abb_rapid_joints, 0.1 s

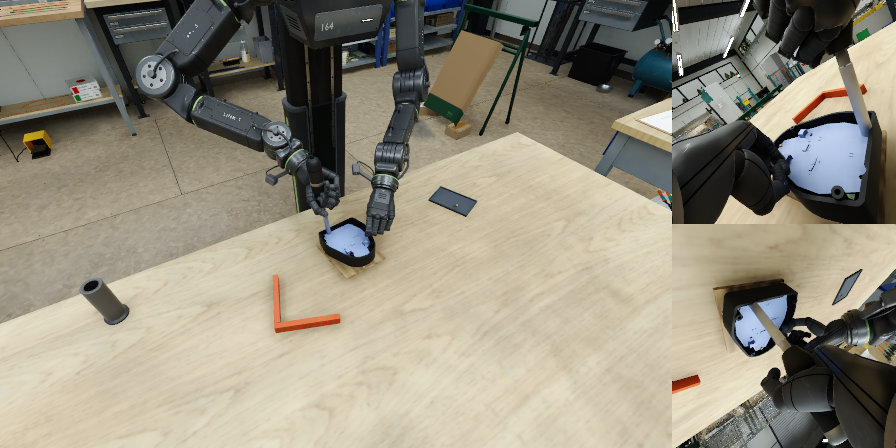R joints -3 59 -36 117 -22 -25 -34, 479 -262 147, 94 -29 -17, 19 87 -45, 0, tips 36 50 86, 17 33 62, 5 34 60, -9 37 50, -18 34 46. L joints 23 -5 -51 65 9 -26 16, 502 -168 43, 18 -33 -93, -75 56 -35, 0, tips 12 -42 86, 16 -41 91, 6 -37 60, -8 -34 53, -18 -33 48. Torso joints 805. Base. Camera 946 -495 617, -63 34 -70, 49 87 -1
T_ROB_R: MoveAbsJ [-3.4,58.6,-36.5,117.0,-22.5,-25.1,-33.6], vmax, fine, tool0;
T_ROB_R: g_MoveTo 0.0;
T_ROB_R: Set_thumb [36.5,49.6,86.5];
T_ROB_R: Set_index [16.8,33.0,61.9];
T_ROB_R: Set_middle [4.7,33.8,60.2];
T_ROB_R: Set_ring [-9.5,37.4,50.4];
T_ROB_R: Set_little [-18.5,34.0,45.9];
T_ROB_L: MoveAbsJ [22.9,-4.7,-50.9,65.1,9.1,-25.6,16.5], vmax, fine, tool0;
T_ROB_L: g_MoveTo 0.0;
T_ROB_L: Set_thumb [11.6,-41.9,86.3];
T_ROB_L: Set_index [16.4,-40.5,90.7];
T_ROB_L: Set_middle [5.7,-36.6,59.6];
T_ROB_L: Set_ring [-8.4,-34.3,53.0];
T_ROB_L: Set_little [-17.7,-32.9,48.0];
Set_torso [805.3];
Set_base [0.0,0.0,0.0];

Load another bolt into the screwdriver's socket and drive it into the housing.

T_ROB_R: MoveAbsJ [-4.5,59.7,-34.1,120.2,-22.3,-25.5,-31.9], vmax, fine, tool0;
T_ROB_R: Set_thumb [28.5,62.6,80.5];
T_ROB_R: Set_index [16.5,36.0,43.3];
T_ROB_R: Set_middle [5.3,37.8,41.2];
T_ROB_R: Set_ring [2.6,24.5,44.5];
T_ROB_R: Set_little [-13.4,27.1,48.9];
T_ROB_L: MoveAbsJ [22.7,-4.8,-50.9,64.8,8.8,-25.3,16.5], vmax, fine, tool0;
T_ROB_L: Set_thumb [14.6,-39.5,89.4];
T_ROB_L: Set_index [16.4,-39.3,89.6];
T_ROB_L: Set_middle [5.6,-36.8,59.0];
T_ROB_L: Set_ring [-8.4,-34.3,53.1];
T_ROB_L: Set_little [-17.6,-32.9,48.1];
